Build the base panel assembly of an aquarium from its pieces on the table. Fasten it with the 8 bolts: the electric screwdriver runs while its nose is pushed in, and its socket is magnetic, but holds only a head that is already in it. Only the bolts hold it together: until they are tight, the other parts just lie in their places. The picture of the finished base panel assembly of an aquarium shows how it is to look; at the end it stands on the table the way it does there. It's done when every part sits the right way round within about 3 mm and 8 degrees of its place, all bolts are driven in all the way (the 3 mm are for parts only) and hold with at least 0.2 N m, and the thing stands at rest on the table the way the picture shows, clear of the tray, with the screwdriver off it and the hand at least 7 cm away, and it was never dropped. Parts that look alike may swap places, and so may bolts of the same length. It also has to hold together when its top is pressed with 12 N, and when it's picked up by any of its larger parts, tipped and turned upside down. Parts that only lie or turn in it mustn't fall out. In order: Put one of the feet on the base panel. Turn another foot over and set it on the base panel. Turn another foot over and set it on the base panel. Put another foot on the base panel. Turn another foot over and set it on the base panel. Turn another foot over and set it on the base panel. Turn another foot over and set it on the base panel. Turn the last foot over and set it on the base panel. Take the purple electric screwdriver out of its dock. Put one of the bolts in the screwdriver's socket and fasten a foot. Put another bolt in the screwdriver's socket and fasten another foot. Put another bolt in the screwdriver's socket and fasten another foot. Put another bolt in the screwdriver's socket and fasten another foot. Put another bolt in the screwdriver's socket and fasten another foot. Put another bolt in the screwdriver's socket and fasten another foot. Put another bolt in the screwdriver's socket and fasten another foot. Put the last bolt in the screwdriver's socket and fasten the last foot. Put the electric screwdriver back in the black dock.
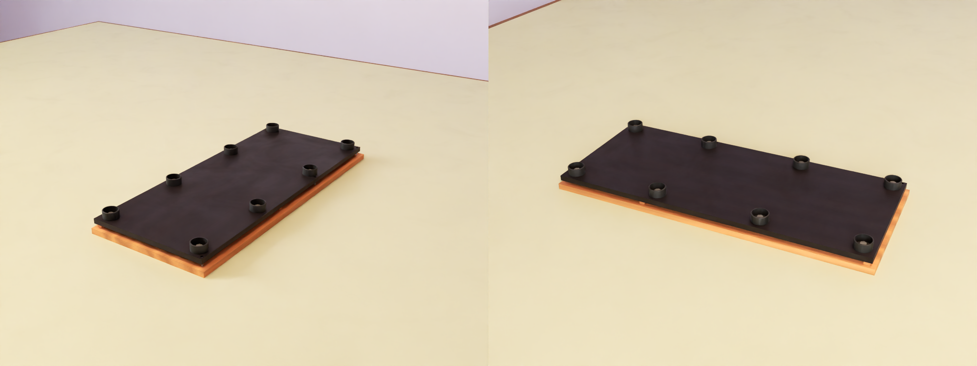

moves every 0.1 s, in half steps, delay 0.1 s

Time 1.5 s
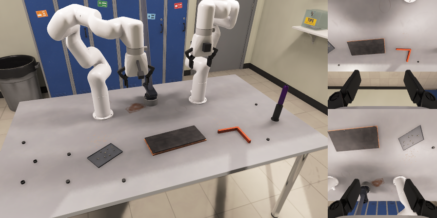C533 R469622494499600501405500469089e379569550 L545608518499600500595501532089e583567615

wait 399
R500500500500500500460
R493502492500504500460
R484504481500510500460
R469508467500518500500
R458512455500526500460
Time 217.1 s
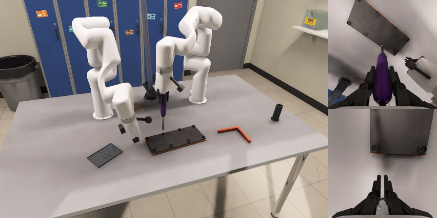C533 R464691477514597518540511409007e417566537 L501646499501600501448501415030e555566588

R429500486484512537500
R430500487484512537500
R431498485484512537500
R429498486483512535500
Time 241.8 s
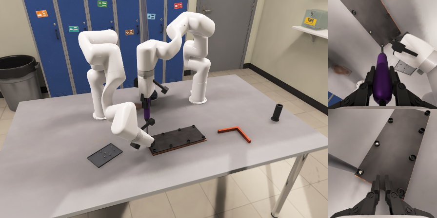C533 R485696475545574550574500433010e429577515 L480646490501600500473500404030e544572575

hold
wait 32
R498504501
R498498501
R496488500501502502497
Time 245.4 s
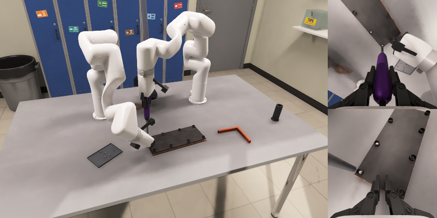C533 R485696475545574550574500433010e429577515 L480646490501600500473500404030e544572575

R492478498501504506503
R487476494503508512500
R478484494505514520500
R470492492506518526495
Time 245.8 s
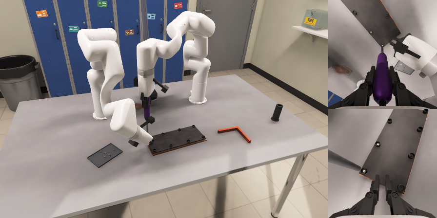C533 R482692475543576550571506430013e428575518 L480646490501600500473500404030e544572575

R465494488504520530500 L500496500
R463498489505520532500
R464500491504520530500
R462500490504522530500
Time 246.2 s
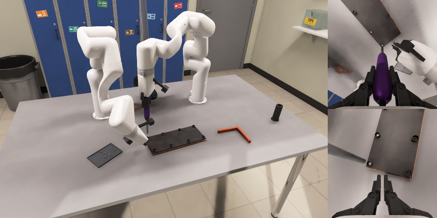C533 R475691473533582547557522421006e427573520 L480646490501600500473500404030e544572575

R462500490502524531500
R463502492502524531500
R463502489500524532500
R462500487499524531500
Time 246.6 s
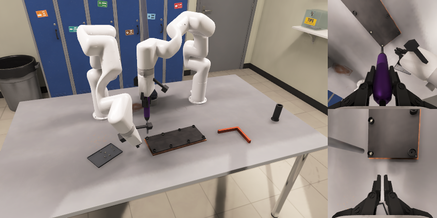C533 R468691471522587544536534413006e426572522 L480646490501600500473500404030e544572575

R463500489499524531500
R461500488499524531500
R466500490498524529500
R465498488496526528500
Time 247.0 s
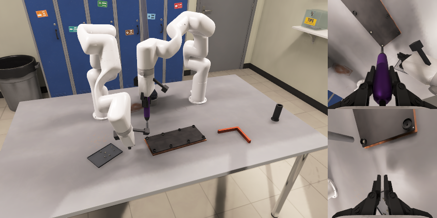C533 R460691469510591541513540409006e426572524 L480646490501600500473500404030e544572575

R463500489494526529500
R463500492496524528500
R462500490494524529500
R462500490494526529500
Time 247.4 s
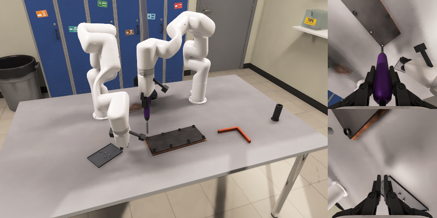C533 R452691466499593537487537408006e426571525 L480646490501600500473500404030e544572575

R463500492494526529500
R462500490491526528500
R463498489490524527500
R462500490488526528500
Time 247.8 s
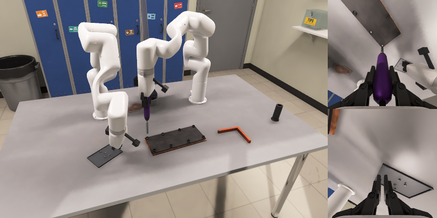C533 R445691464486593533463526411006e427571526 L480646490501600500473500404030e544572575

R462500490488526528500
R464502493487524526500
R464504491488522523500
R469510490490520522500
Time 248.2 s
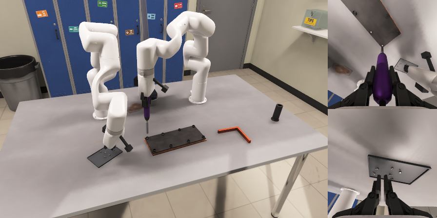C533 R437691463475592529444511418006e427571526 L480646490501600500473500404030e544572575

R479518492491516517500e525510495
R487522494493510511500
R492522498
R497516499
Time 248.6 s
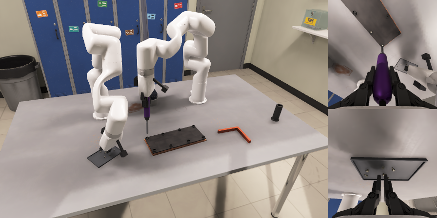C533 R433695461468591527435500424006e431573525 L480646490501600500473500404030e544572575

R500508500500500500500
hold
hold
hold
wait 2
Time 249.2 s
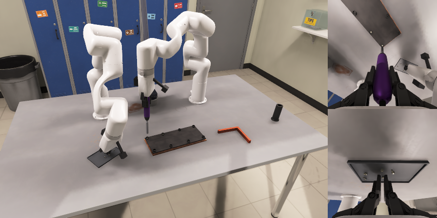C533 R433697461468591527435500424006e433574524 L480646490501600500473500404030e544572575

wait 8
R500504500
R500508500
R501512502
R500512500
hold
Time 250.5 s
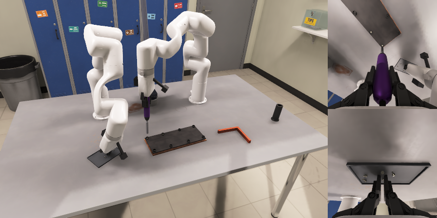C533 R433698461468591527435500424006e433574524 L480646490501600500473500404030e544572575

R500504500
R500502500
R500502500
R500502500500500500495
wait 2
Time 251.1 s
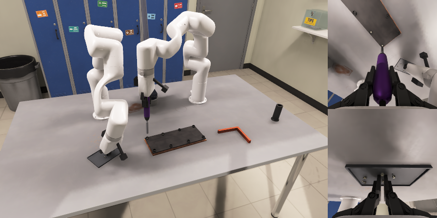C533 R433699461468591527435500424006e434575523 L480646490501600500473500404030e544572575

hold
R500498500
hold
R500502500
